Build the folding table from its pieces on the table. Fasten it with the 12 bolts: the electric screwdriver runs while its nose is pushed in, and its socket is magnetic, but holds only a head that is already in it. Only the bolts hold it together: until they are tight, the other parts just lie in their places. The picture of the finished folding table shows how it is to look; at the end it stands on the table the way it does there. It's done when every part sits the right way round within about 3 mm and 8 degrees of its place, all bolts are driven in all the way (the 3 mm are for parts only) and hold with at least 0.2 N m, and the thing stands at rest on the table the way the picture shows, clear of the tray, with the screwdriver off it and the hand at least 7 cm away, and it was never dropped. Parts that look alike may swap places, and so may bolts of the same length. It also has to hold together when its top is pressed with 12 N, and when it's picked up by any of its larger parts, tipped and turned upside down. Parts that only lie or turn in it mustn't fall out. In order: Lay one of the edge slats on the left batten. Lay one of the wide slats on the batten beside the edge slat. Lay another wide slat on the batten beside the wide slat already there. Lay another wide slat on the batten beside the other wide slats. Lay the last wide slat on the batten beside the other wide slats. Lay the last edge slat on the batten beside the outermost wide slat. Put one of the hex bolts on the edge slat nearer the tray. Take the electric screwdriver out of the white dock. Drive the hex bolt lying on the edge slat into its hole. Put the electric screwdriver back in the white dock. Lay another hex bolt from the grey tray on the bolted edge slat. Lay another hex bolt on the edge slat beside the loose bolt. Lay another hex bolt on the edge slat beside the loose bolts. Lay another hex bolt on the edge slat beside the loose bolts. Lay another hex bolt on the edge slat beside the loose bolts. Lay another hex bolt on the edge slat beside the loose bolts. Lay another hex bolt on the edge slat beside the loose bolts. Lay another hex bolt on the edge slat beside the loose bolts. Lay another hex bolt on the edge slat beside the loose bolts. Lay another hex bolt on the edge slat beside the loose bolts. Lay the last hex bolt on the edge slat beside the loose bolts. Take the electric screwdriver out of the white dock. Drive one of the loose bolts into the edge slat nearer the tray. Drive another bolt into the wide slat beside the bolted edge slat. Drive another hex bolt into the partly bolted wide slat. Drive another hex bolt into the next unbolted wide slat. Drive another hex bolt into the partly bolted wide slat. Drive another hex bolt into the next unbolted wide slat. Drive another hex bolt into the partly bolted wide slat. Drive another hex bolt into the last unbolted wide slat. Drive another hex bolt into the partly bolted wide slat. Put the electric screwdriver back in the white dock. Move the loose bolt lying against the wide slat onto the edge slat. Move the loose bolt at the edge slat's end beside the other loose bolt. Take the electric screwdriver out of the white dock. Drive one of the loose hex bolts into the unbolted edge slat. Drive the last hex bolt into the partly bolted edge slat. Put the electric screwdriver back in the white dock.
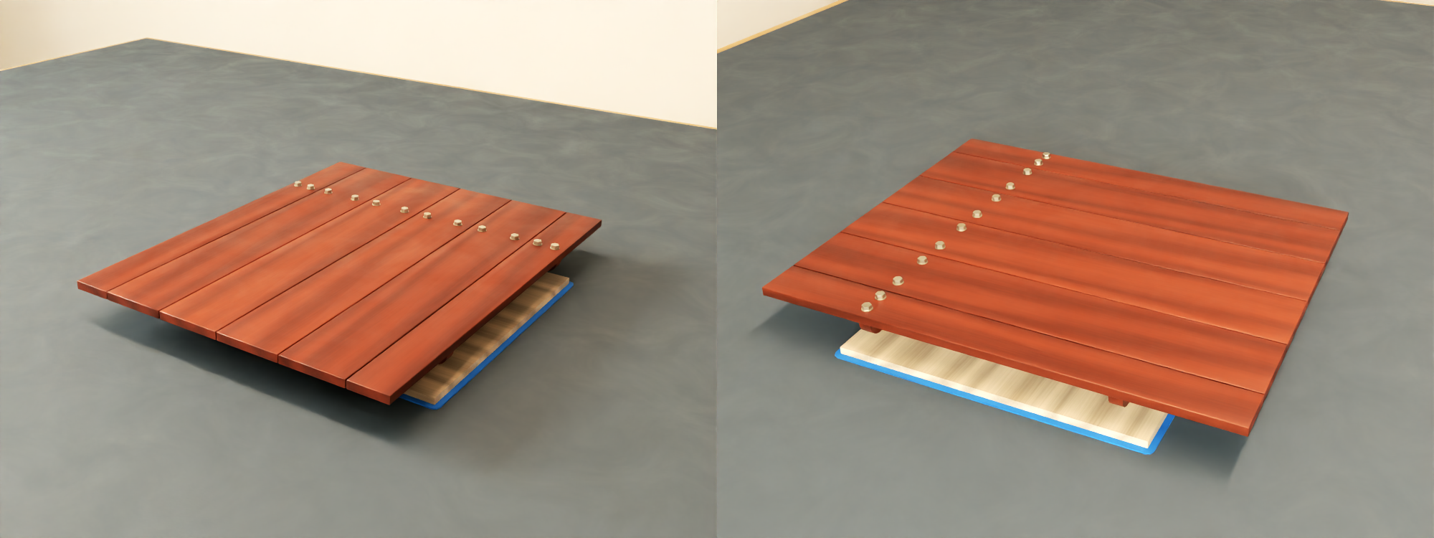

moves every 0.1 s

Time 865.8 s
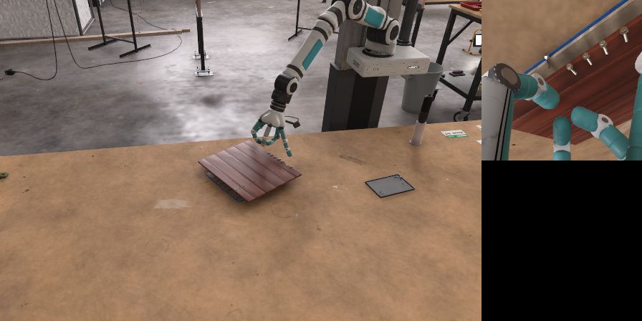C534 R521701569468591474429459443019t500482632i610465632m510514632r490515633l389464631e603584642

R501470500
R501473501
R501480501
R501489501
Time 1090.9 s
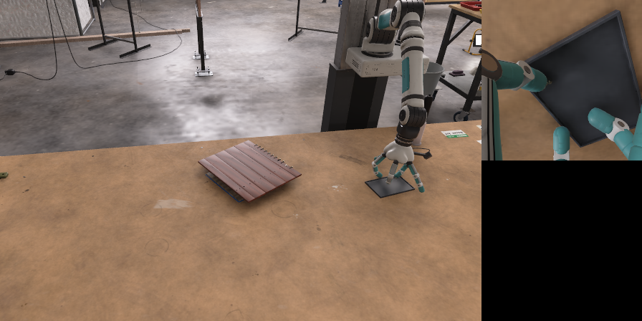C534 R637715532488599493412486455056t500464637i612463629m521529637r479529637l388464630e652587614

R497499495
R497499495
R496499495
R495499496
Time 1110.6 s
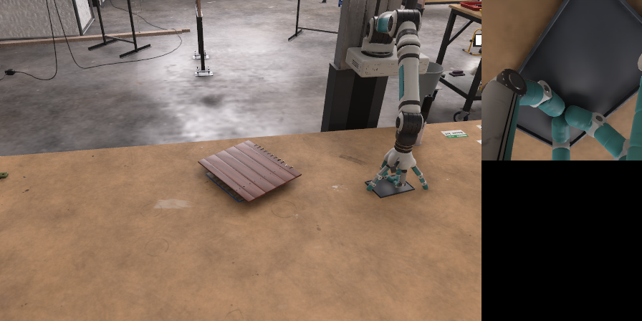C534 R640718527500600497496503600006t500490630i603466637m507509631r493509631l398467638e650595611

Rt500497502m501502502r499502502l502500502
R499501501i501500499l497499498
R499502501t500497502i509497492m501502502l489496491
R499502501i510497491r500501501l489496490
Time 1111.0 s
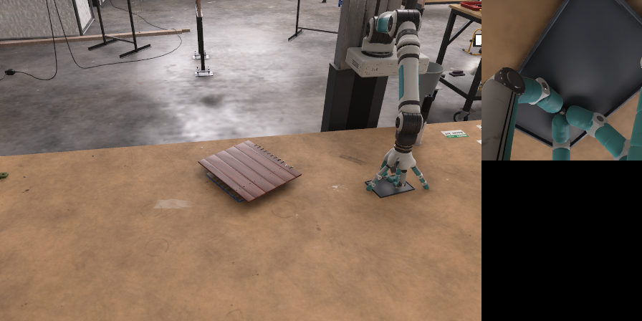C534 R640718527500600497496503600009t500487632i607465634m508510632r492510632l392465633e650595611

Ri510497491l491497492
Ri504499497l497499497
Rt500502500m499499501r501500501
Rt500505500m497497501r503497501
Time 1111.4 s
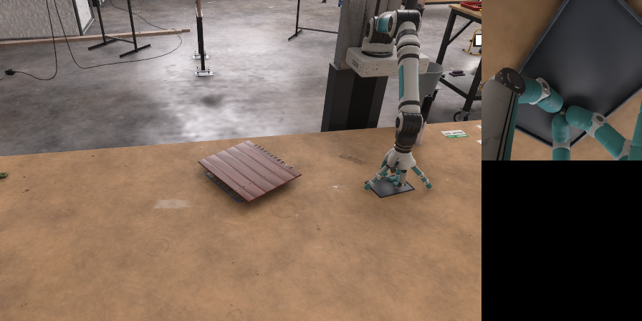C534 R640718527500600497496503600008t500488632i614463628m507509632r492510632l387463629e650596611

hold
Rt500505500m500501500r500501500
Rt500500499m499500500r501500500
Rt500502498i498500501m498499498r503499498l502501502
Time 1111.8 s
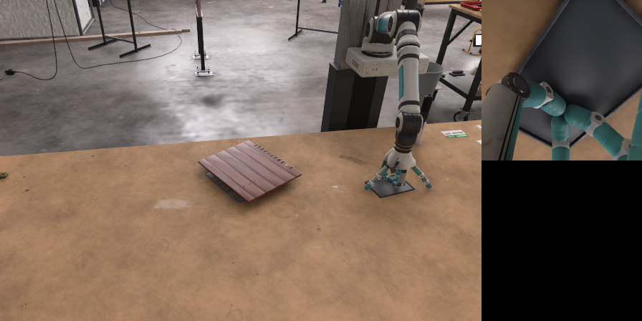C534 R640718527500600497496503600004t500492632i613463629m507508632r492508632l387463629e650596611

Ri496501503m497497498r503497498l504501504
Ri495502505m497498499r503498499l506502505
Ri494502505l506502505
Ri494502505m497500500r503500500l506502505
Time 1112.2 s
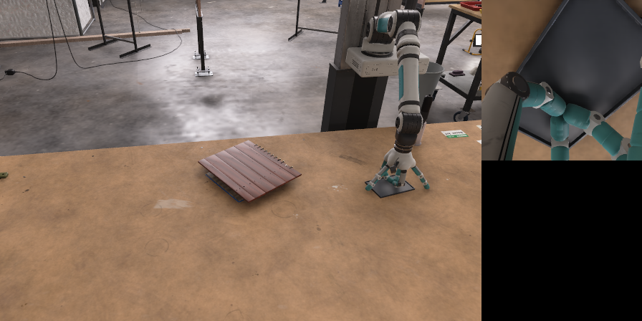C534 R640718527500600497496503600002t500492632i607465635m506506631r493507631l393465634e650596611

Rt500502498i495501504l506502504
Ri495501503l506502504
R500500501
R500497501
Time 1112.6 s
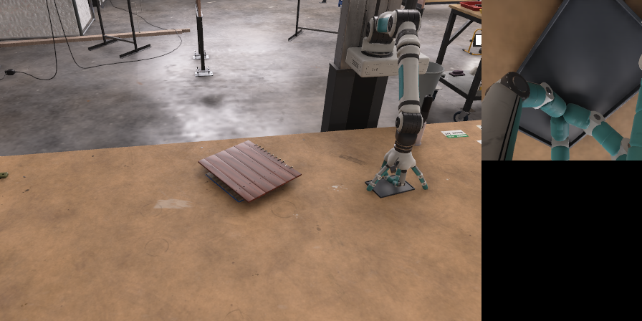C534 R640718527500600497496503600002t500493631i602466637m506506632r493507632l398467638e650595611

R500493502i497501502m497500499r504500499
R500488502t500501500m496499498r504499498
R499484501
R499483501r504498497
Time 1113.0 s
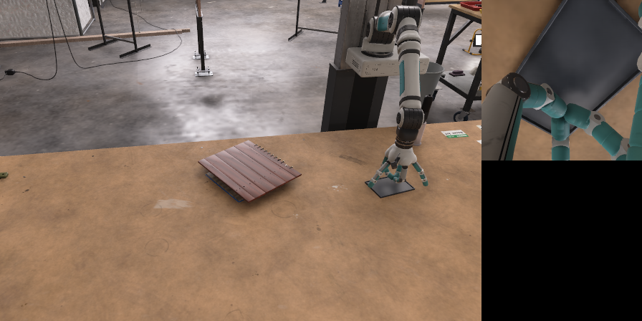C534 R640713528500600497496503600002t500493631i600467639m506507633r493508633l400467639e650592612

R500484500
Rm495498497r505498497
R500497501t500500501
hold
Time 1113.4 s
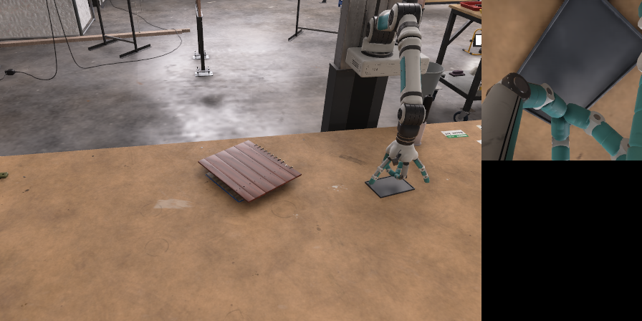C534 R640710527500600497496503600002t500493631i600467639m506507633r493508633l400467639e650590613

hold
Rt500502499m497498498r503498498
hold
hold
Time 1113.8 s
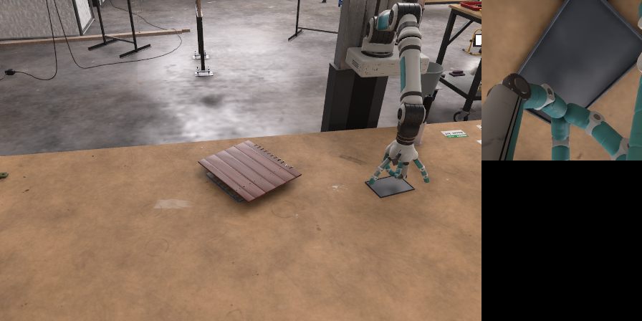C534 R640710527500600497496503600001t500494631i600467639m506507633r493508633l400467639e650590613

R500492500
R499483500r504497497
R490477505500496500500
R477477512500489500500
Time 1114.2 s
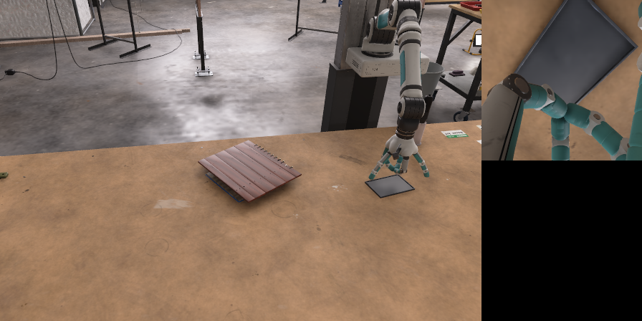C534 R637703529500600497491503600001t500494631i600467639m506506633r493507633l400467639e650586615

R465483517500483501500
R457492521500479502500
R453498523500477502500
R452499523500476502500
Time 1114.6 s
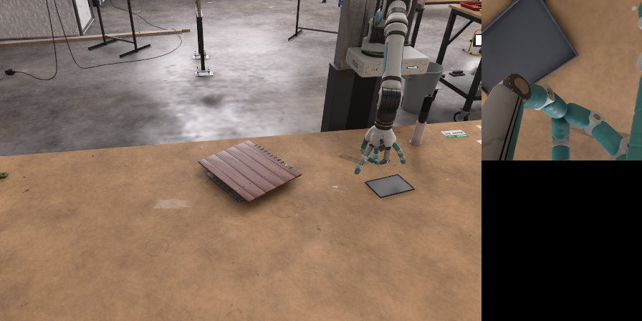C534 R619700537499600496461503592001t500494631i600467639m506506633r493507633l400467639e642580620

R452499524500476502500
R451499524500476502500m496498497
R451499525500476502500
R451499524500475502500
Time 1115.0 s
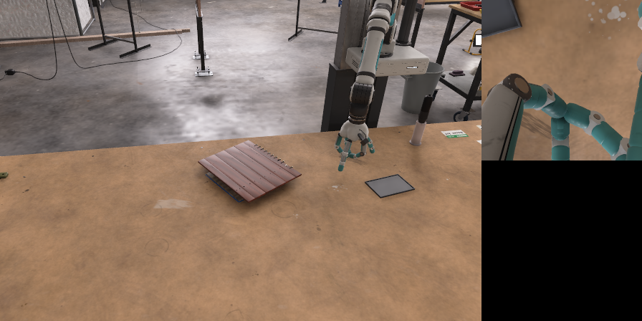C534 R598700547498600495431502572001t500494631i600467639m506506633r493507633l400467639e632577625

R452499523501475503500
R452499523501476503500
R452500524500476503500
R452501525500476502500
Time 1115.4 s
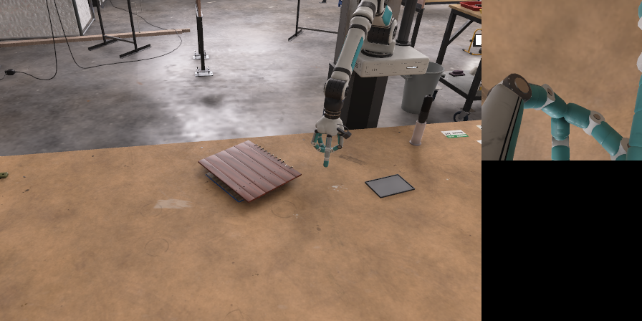C534 R577701556496600494410499543001t500494631i600467639m506506633r493507633l400467639e623577630

R452501525501476503500
R452501524501476503500
R452500523501476503500t500502499i499501501m496497497l502501501
R452500523501476503500i497501502r504497497l504501503
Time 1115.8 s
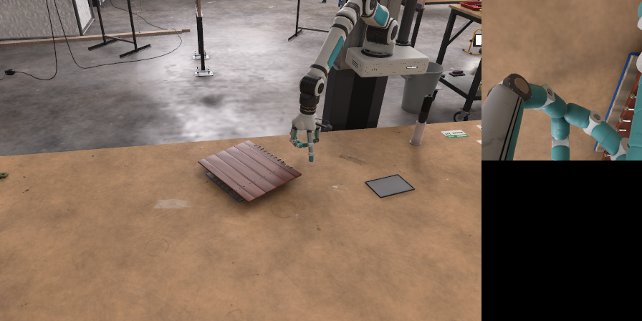C534 R556701566494600494401495509001t500494631i599468640m506506633r493507633l401468639e613579634

R452499523501476503500t500503498i495502503m495497496r505497496l505501503
R451497523501476503500i494502503m495496496r505496496l506502503
R452497524501476503500i494502503l506502503
R453498523501476503500i495502503l505502503
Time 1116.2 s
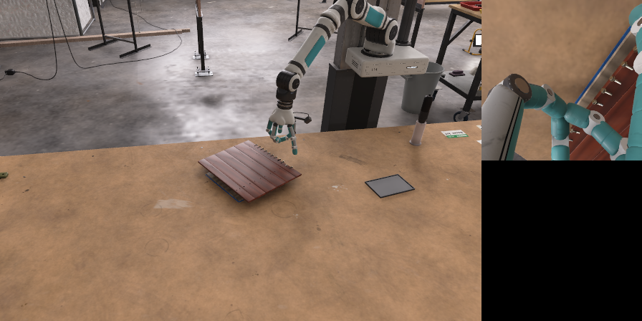C534 R535701575493599492404491474000t500494631i593470643m506506633r493507633l408470643e604584639

R454499523502476503500
R453499522501476504500i497501501
R458502521499479507500
R466507517495483511500l501500500
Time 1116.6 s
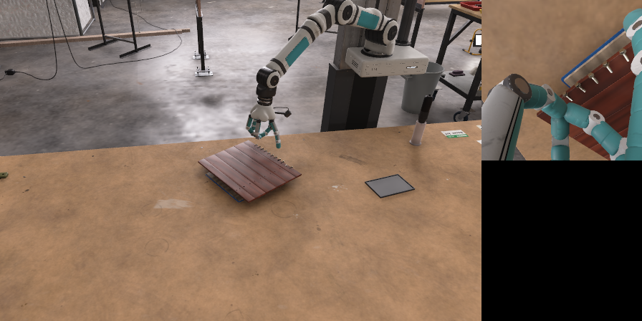C534 R516702584488599489418484444000t500494631i589471645m506506633r493507633l410471645e595591644

R480511511492489514500
R493513505491495515500
R501511501491499512500
R503508501493500509500
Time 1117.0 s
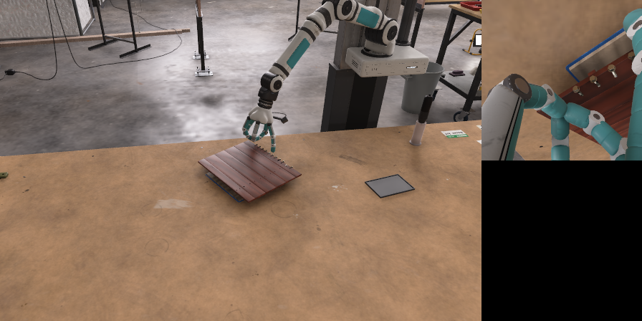C534 R512707585471593476427463442000t500494631i589471645m506506633r493507633l411471645e595587647

R501503502496501506500
hold
hold
Rr506497496
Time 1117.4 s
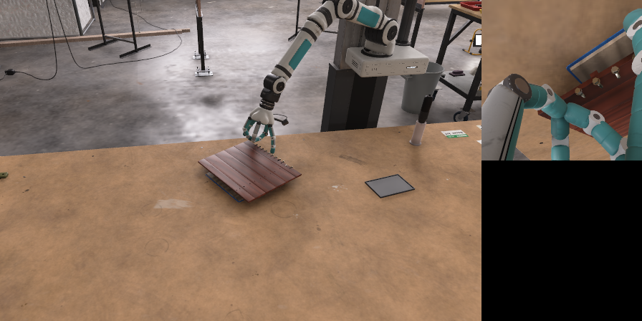C534 R511708586468591474428459444000t500494631i589471645m506506633r493507633l411471645e595585648

hold
Rm494496495
hold
R501500501
R501503501
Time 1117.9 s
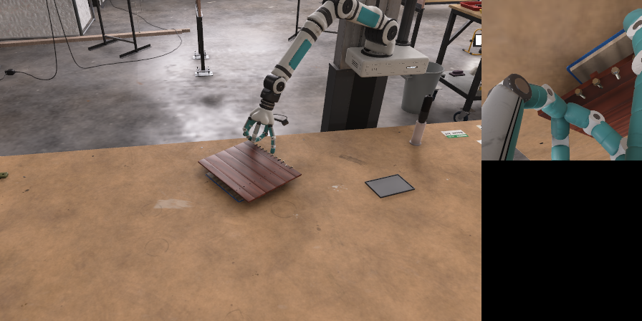C534 R512708586468591474428459444000t500494631i589471645m506506633r493507633l411471645e595585648

R501506501499499500500
R501506501
R499504500
R498504499r504496496
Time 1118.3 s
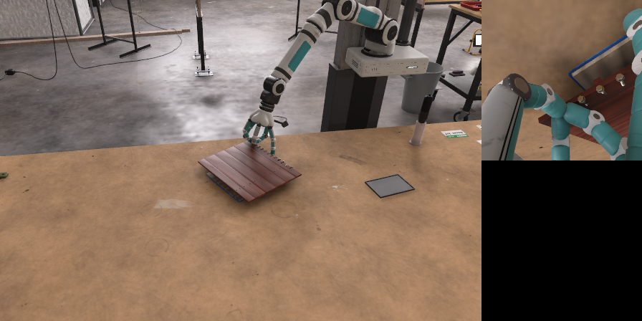C534 R511710586468591473429458443000t500494631i589471645m506506632r494507632l411471645e595587648

R496501498
Rm494498497
R498501499m495498498
Rr504499498
hold
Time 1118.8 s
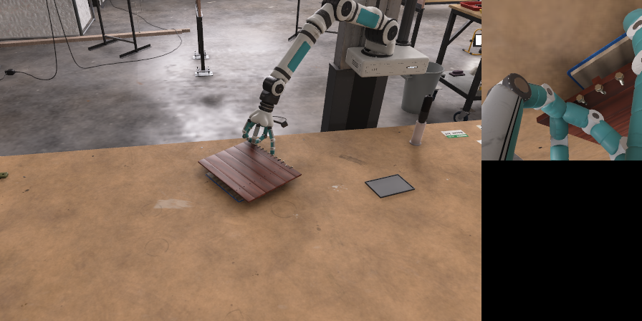C534 R511710585468591474429459443000t500494631i589471645m506504631r493505631l411471645e594588647

hold
Rt500503499m496499499r504499499
Rt500502499m497500499r504500499
Rt500501500i501500500m498500500r502500500l499500500
R498501499m499500500r501500500
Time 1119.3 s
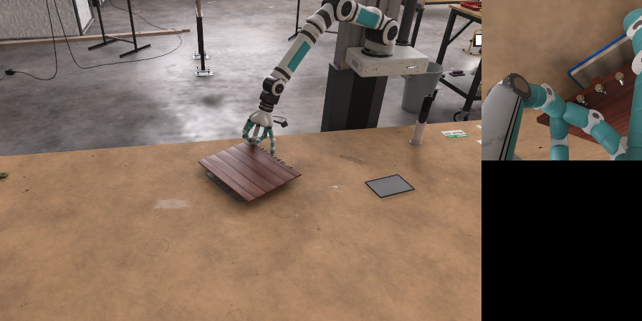C534 R511710585468591474429459443000t500493631i589471645m506504631r493505631l410471645e594588647

R498501498t500500499i499500500m500501500r500501500l501500500
Rt500499500i499500500r499501500l501500500
Rm501502500r499502500
Rt500499500m501502501
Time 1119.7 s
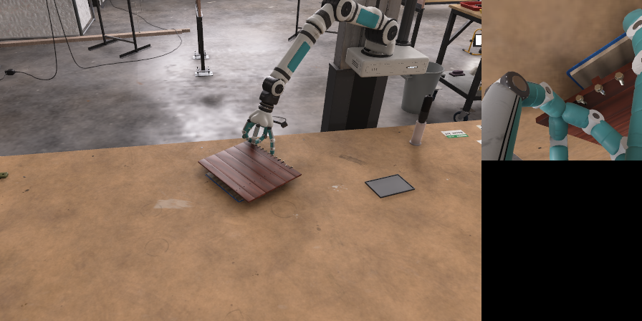C534 R511710585468591474429459443000t500492631i589471645m507504630r493504630l411471645e594588647

Rt500498501i503499499m502504502r499504502l497499499
R498499499t500495500m503506502r497507502
R498499498t500497501m503506503r497506503
R499500499t500494501i507498496m504509503r495509503l493498496
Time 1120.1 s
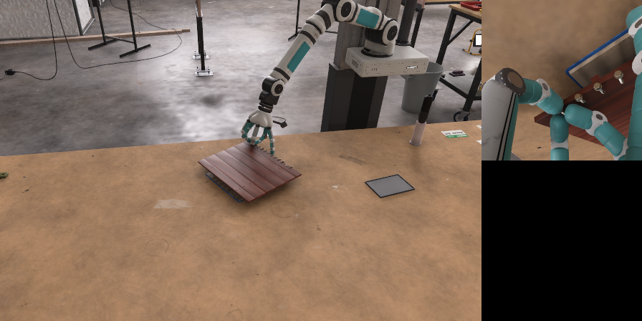C534 R510710584468591473429459443008t500488631i591470644m508508630r491509631l408470644e594588647

Rt500493501i512496493m504510503r496509502l487496492
R502501502t500493501i513496492m504510502r497509502l485495490
R502499502t500498501i511496492m503507502r498507502l488496491
R502495501t500501500i509497493l492497493
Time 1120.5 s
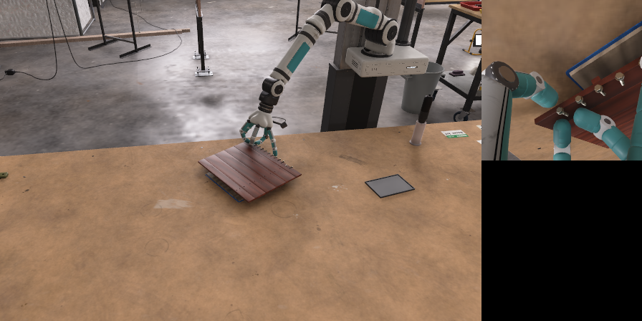C534 R510711585468591473429459443026t500481633i605466636m512518633r488518633l393465634e594588647

R501491501t500502500i507498494m499499501r500500501l494498495
R499488501i505498496m498496500r502496500
R497487502m498496499r502495499
R496486503r502496499
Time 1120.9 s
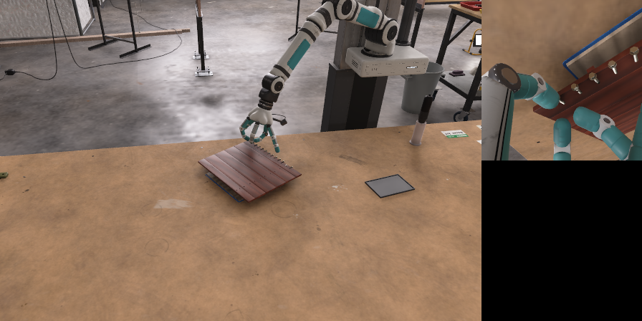C534 R510707585468591473429458443022t500482633i612463629m511516633r489516633l387463629e595586648

R496487503m499498499
R498491502
hold
hold
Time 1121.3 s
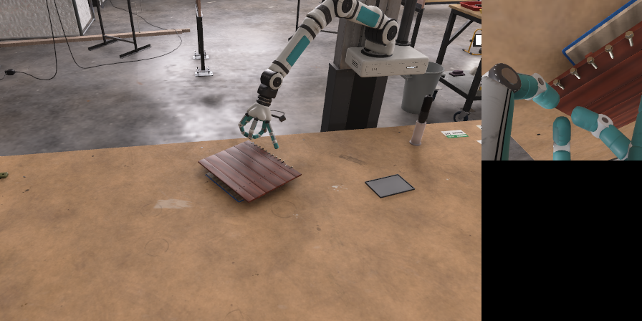C534 R509704585468591473429459443019t500482633i612463629m510514632r490514633l387463629e595585649

hold
hold
hold
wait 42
R500497500
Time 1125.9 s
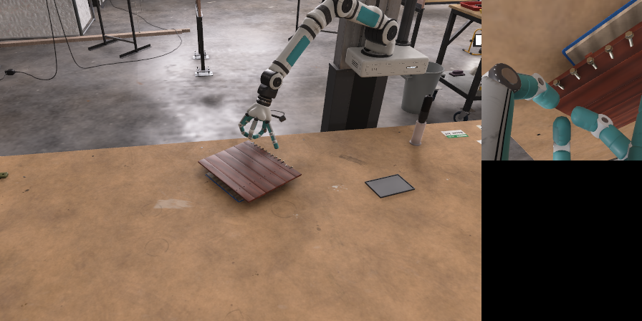C534 R509704585468591473429459443019t500482633i612463629m510514632r490514633l387463629e595585649

R500490501
R500481501
R500472500
R501469500
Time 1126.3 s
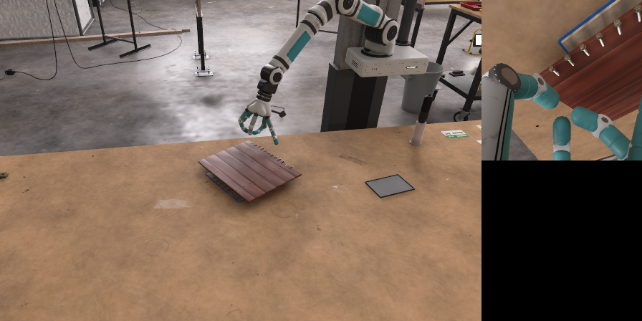C534 R508697585468591473429458443019t500482633i612463629m510514632r490514633l387463629e597581650

R501473501
R501481501
R501491501
hold
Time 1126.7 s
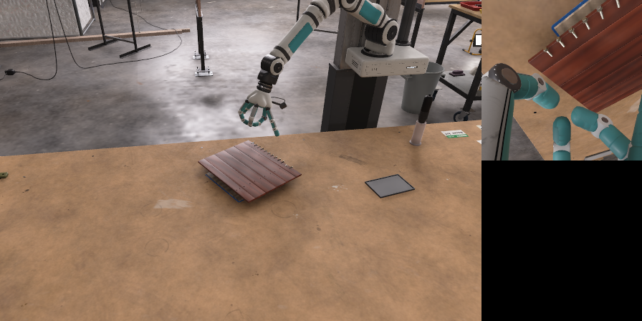C534 R508689585468591473429458443019t500482633i612463629m510514632r490514633l387463629e599577651

R500499501
hold
hold
Rt500499501m501501501r499501501
Rt500488509i495502504m507510509r493510509l505502504
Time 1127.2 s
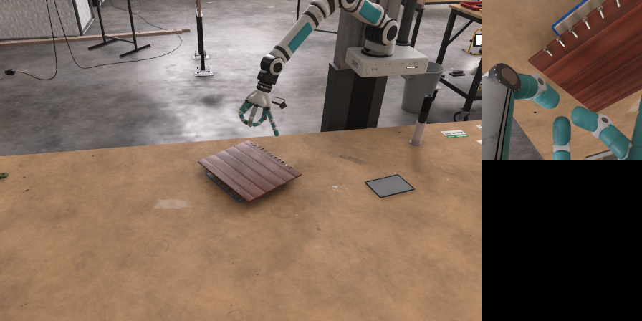C534 R508689585468591473429459443019t500482633i612463629m510514633r490514633l387463629e599577651

Rt500466516i486505510m521530517r479529517l514505510
Rt500446514i479507514m533545514r467545514l522507514
Rt500445505i479507512m532544505r468544505l521507512
Rt500463498m523532497r477532497
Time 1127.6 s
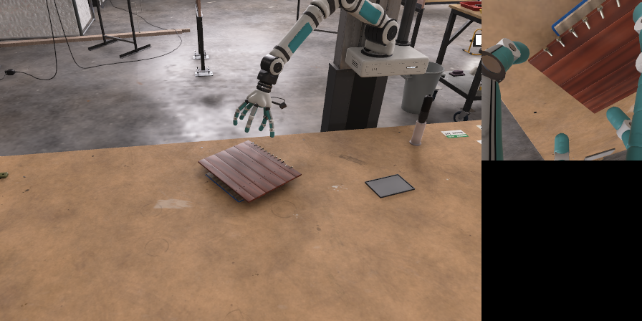C534 R508689585468591473429459443125t500428650i593470643m541557651r459557651l408470643e599577651

Rt500482496m512516496
hold
hold
hold
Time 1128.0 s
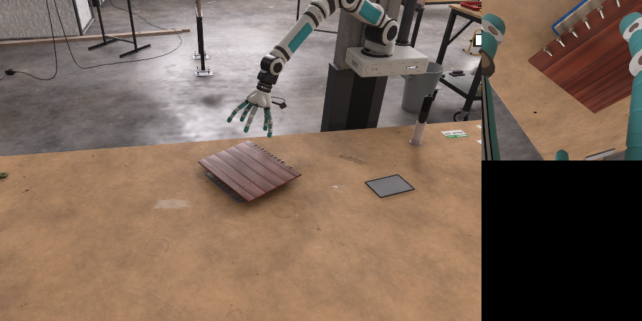C534 R508689585468591473429459443158t500410647i586472646m553572647r447573647l414472646e599577651

R501499501
hold
hold
R501499501e496496498
Re495493496
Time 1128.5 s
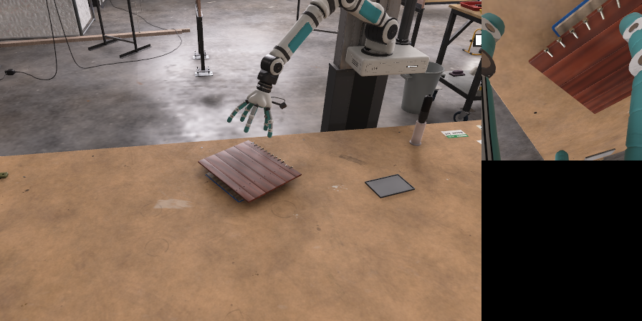C534 R508689585468591473429459443158t500410646i586472646m553572647r447573647l414472646e598576651

Re494492496
R501501501e494493496
Re494492496
Re494492496
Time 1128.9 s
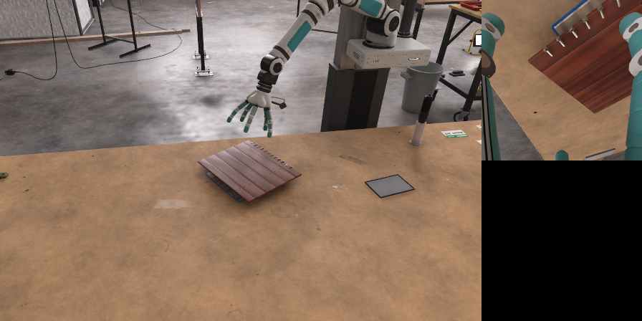C534 R508689585468591474429459443158t500410646i586472646m553572647r447573647l414472646e596572650

Re495493496
Re495493496
Re495493496
hold
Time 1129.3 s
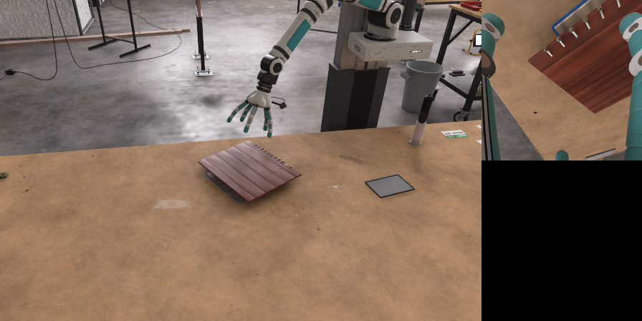C534 R508689585468591474429459443158t500410646i586472646m553572647r447573647l414472646e594569648

Re496495497
hold
Re496494498
R501499501
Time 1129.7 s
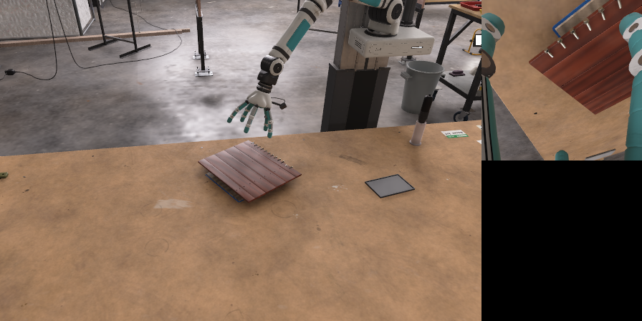C534 R508689585468591473429459443158t500410646i586472646m553572647r447573647l414472646e593567647

hold
hold
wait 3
R501498501
hold
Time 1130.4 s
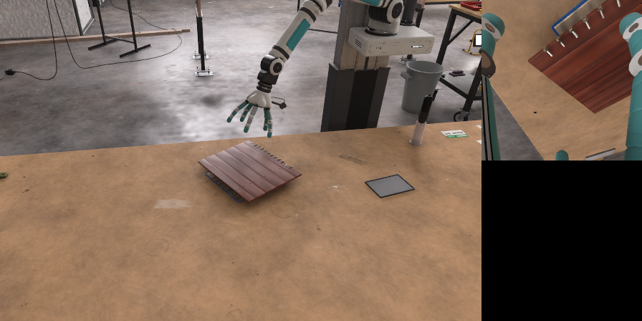C534 R508689585468591473429459443158t500410646i586472646m553572647r447573647l414472646e593567647

B500496500
B500489500
B500481500
B500473500
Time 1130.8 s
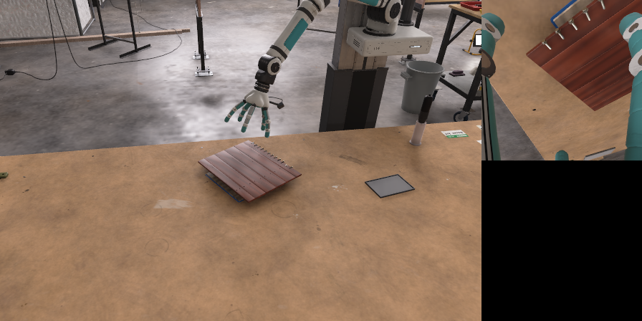C534 R504689585468591473429458443158t500410646i586472646m553572647r447573647l414472646e589567647

B500465501
B500459501
B500453501
B500448500
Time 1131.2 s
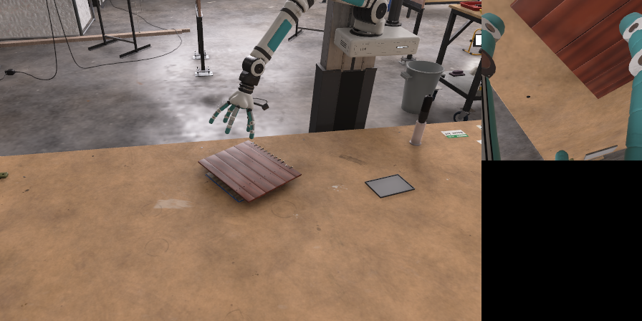C534 R488689582468591473429458443158t500410646i586472646m553572647r447573647l414472646e572567644

B501443500
B501440501
B500438501
B500436501
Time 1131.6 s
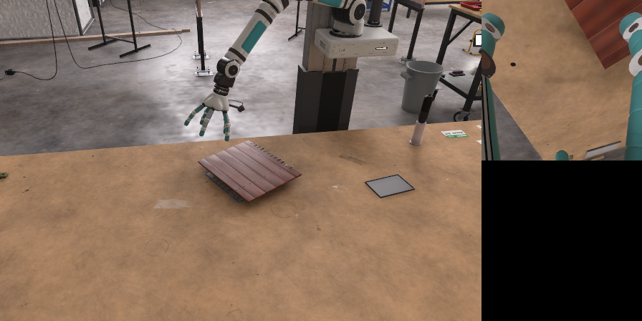C534 R463689578468591473429459443158t500410646i586472646m553572647r447573647l414472646e547567640

B500436501
B500437501
B500439500
B501441500
